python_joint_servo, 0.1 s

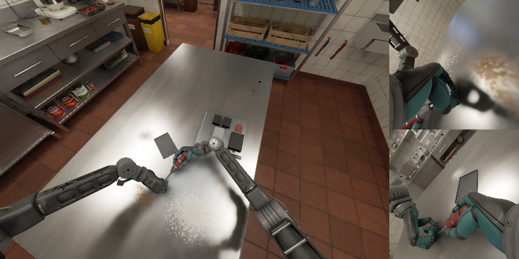R joints 25 9 -37 75 82 -72 18, 430 88 809, -73 61 -30, 68 64 -37, 27, tips 15 24 124, 23 65 125, 6 66 125, -10 43 55. L joints 42 64 -78 114 101 -52 -107, 341 163 760, 25 -24 -94, 67 75 -2, 0, tips 19 -39 105, 19 -53 106, 6 -44 67, -10 -41 60. Torso joints 327. Base. Head 0 58. Camera 228 0 1477, 52 0 -85, 0 -100 0
right.servo_j([0.430, 0.161, -0.642, 1.317, 1.435, -1.257, 0.309])
right.gripper.move(0.027)
right.move_thumb(0.015, 0.024, 0.124)
right.move_index(0.023, 0.065, 0.125)
right.move_middle(0.006, 0.066, 0.125)
right.move_ring(-0.010, 0.043, 0.055)
left.servo_j([0.735, 1.112, -1.360, 1.992, 1.765, -0.905, -1.862])
left.gripper.move(0.000)
left.move_thumb(0.019, -0.039, 0.105)
left.move_index(0.019, -0.053, 0.106)
left.move_middle(0.006, -0.044, 0.067)
left.move_ring(-0.010, -0.041, 0.060)
torso.move(0.327)
base.move(0.000, 0.000, 0.000)
head.move(0.001, 1.019)

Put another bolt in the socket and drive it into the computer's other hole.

right.servo_j([0.429, 0.158, -0.642, 1.315, 1.438, -1.256, 0.310])
right.gripper.move(0.012)
right.move_thumb(0.021, 0.054, 0.114)
right.move_index(0.021, 0.051, 0.120)
right.move_middle(0.005, 0.051, 0.119)
right.move_ring(-0.010, 0.043, 0.056)
left.servo_j([0.738, 1.108, -1.359, 1.988, 1.764, -0.906, -1.860])
left.gripper.move(0.005)
left.move_thumb(0.018, -0.033, 0.107)
left.move_index(0.018, -0.063, 0.108)
left.move_middle(0.006, -0.044, 0.070)
left.move_ring(-0.010, -0.041, 0.065)
head.move(0.001, 1.020)
